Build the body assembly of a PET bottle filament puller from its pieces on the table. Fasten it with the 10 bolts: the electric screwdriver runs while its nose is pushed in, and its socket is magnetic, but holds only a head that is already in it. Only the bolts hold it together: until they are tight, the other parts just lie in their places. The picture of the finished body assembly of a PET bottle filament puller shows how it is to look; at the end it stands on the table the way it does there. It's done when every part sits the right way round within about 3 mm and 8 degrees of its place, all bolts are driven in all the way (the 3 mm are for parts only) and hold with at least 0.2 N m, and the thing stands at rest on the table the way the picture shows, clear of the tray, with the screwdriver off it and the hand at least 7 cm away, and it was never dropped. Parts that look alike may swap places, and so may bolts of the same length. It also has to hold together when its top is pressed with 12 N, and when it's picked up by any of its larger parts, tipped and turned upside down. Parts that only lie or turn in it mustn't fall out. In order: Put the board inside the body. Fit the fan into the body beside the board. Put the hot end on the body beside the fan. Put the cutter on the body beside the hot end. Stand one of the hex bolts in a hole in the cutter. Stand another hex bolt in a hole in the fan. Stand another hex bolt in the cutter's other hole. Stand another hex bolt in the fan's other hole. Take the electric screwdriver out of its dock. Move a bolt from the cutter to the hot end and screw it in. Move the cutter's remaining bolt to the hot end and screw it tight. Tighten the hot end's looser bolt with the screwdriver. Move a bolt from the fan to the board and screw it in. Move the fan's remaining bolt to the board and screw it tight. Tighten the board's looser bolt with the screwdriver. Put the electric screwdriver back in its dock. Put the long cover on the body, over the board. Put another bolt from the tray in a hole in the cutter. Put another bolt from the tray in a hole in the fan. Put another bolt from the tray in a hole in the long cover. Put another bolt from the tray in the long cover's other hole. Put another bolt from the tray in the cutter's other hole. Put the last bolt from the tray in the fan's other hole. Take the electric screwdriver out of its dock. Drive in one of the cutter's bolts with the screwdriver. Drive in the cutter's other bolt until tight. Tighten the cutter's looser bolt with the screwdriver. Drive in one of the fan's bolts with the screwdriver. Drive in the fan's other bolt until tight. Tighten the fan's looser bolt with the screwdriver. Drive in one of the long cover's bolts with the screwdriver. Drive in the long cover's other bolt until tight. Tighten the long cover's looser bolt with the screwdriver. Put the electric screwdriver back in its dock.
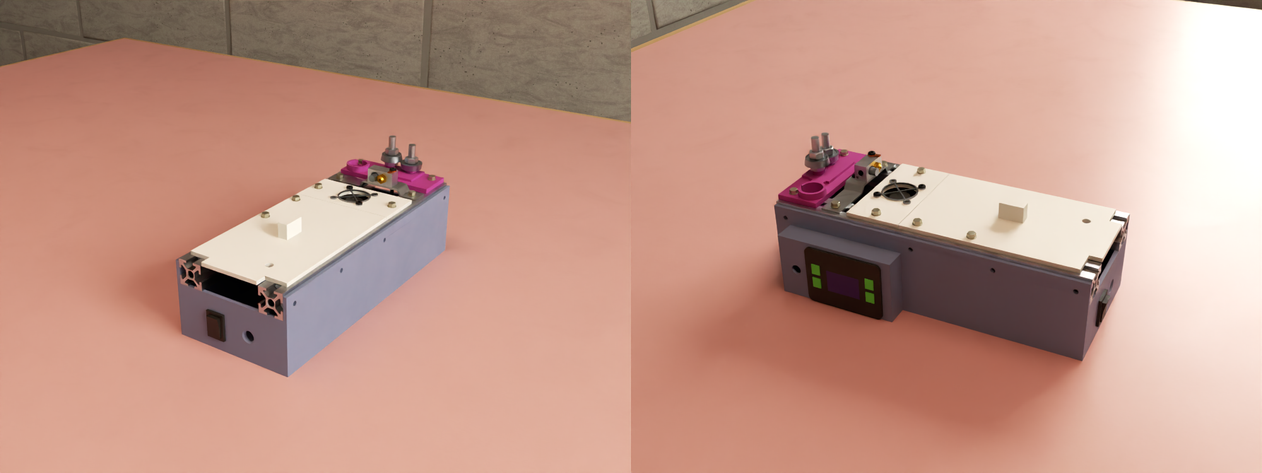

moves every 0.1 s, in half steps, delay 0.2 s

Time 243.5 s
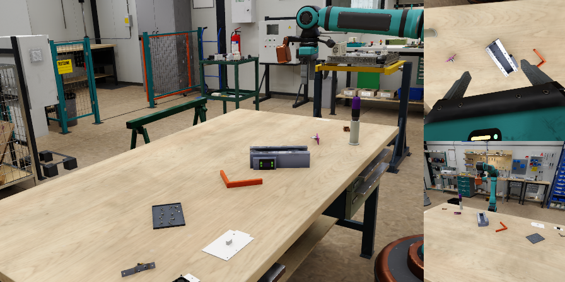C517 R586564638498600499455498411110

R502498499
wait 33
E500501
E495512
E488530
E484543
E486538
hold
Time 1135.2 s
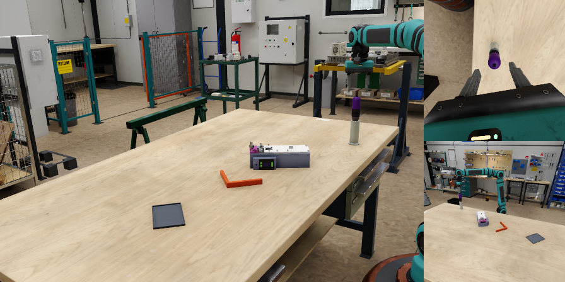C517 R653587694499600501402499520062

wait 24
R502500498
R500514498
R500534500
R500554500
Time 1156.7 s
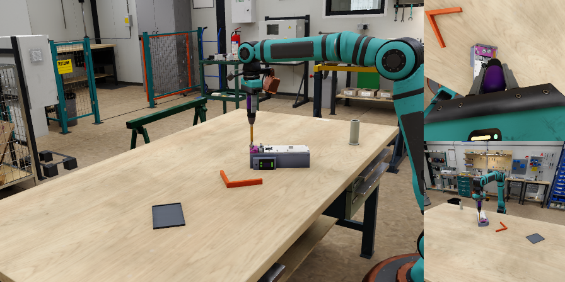C517 R533594653499600500469500595035

hold
hold
hold
hold
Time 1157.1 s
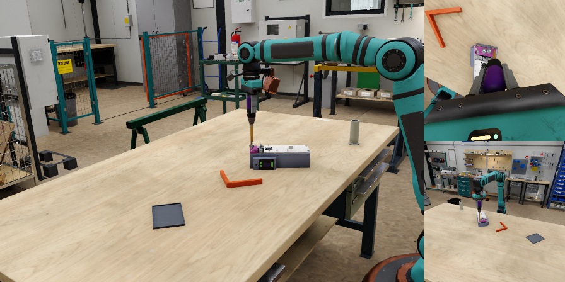C517 R533594653499600500469500595035

hold
hold
hold
hold
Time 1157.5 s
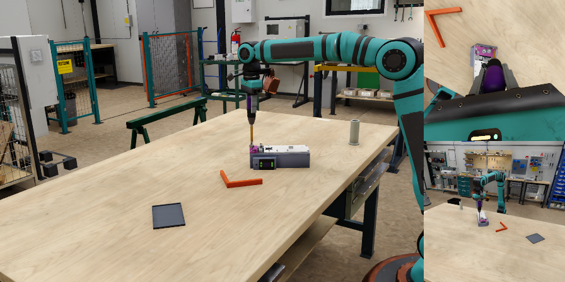C517 R533594653499600500469500595035

hold
hold
hold
hold
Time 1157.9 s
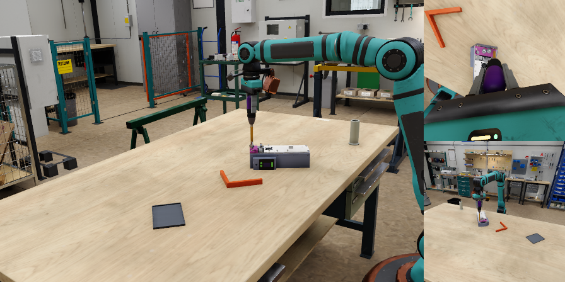C517 R533594652499600500469500595035

hold
hold
hold
hold
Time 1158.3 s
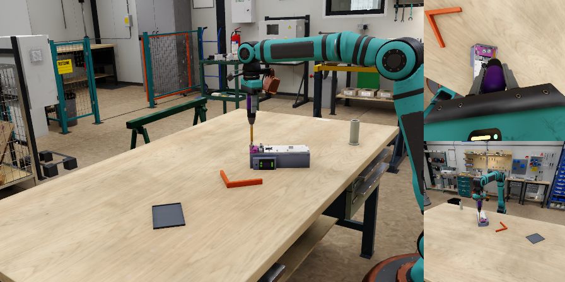C517 R533594652499600500469500595035

hold
hold
hold
hold
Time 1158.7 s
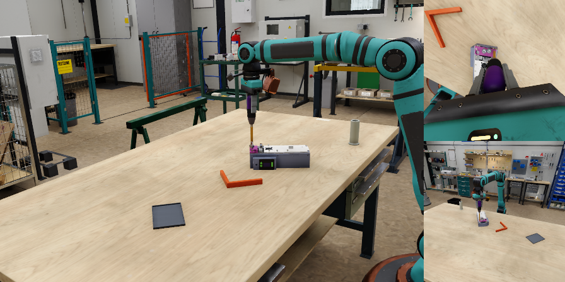C517 R533594652499600500469500595035

hold
R501498498
R501496498
R501494498500496500500
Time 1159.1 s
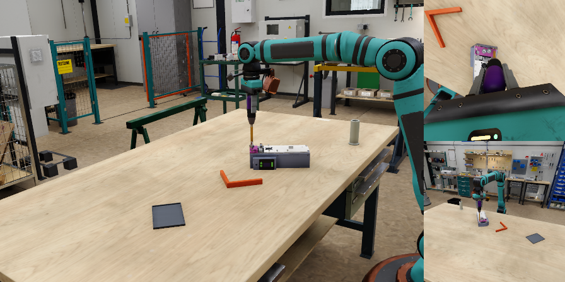C517 R533594652499600500469500595035

R501480498500492500500
R503438499
R504408495500496500500
R502410488500496500500
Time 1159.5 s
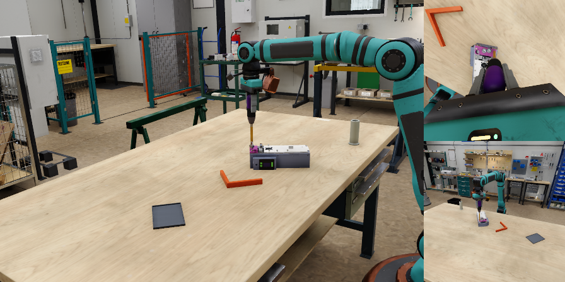C517 R532593653499600500466500594035

R500444472500492500500
R497478450500482500500
R497500430500474500500
R497518419501470503500
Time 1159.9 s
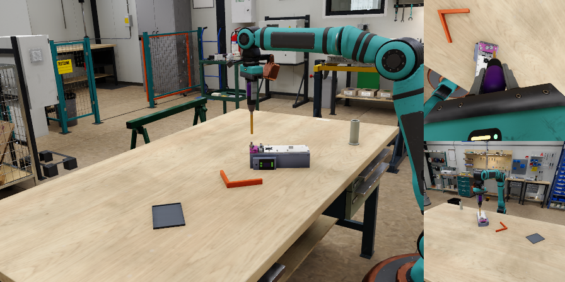C517 R533581650499600500462500593035

R498532424499472502500
R499538447499482502500
R498532471500490500500
R500520488
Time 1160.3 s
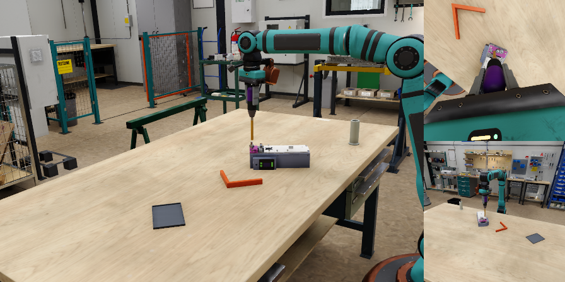C517 R532585637499600500448499585035

hold
hold
hold
hold
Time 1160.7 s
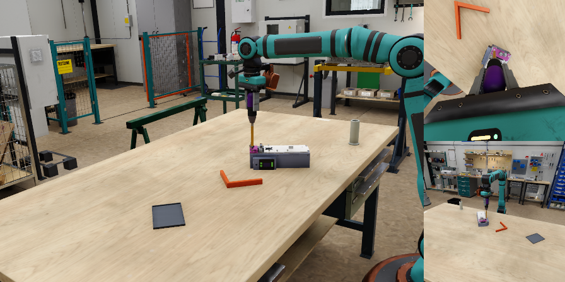C517 R532589635499600500445499584035

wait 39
R501498498
R499506497
R498516496
R496518495
R498514496
R499508497
